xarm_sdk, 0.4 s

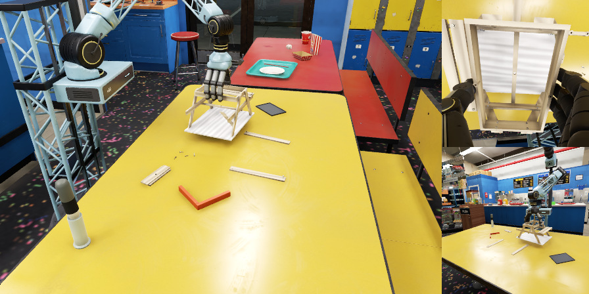R 620 114 199, -1 0 -100, -27 -96 0, 128, tips 0 -79 177, 30 73 179, 0 73 178, -30 73 178. Base. Camera 826 -1326 729, -12 86 -49, 99 14 -1
arm.set_servo_cartesian([619.9, 113.8, 199.1, 180.0, 0.3, -15.5])
arm.set_gripper_position(716)
arm.move_thumb(0.0, -78.6, 176.6)
arm.move_index(30.3, 73.1, 178.7)
arm.move_middle(0.0, 73.0, 178.3)
arm.move_ring(-30.3, 73.0, 178.3)
base.move(0.0, 0.0, 0.0)

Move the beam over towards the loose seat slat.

arm.set_servo_cartesian([662.5, 69.2, 202.6, 180.3, 0.1, -15.9])
arm.set_gripper_position(632)
arm.move_thumb(0.0, -68.6, 178.4)
arm.move_index(30.3, 66.7, 179.6)
arm.move_middle(0.0, 67.0, 179.3)
arm.move_ring(-30.3, 67.0, 179.3)
base.move(0.0, 0.1, 0.0)
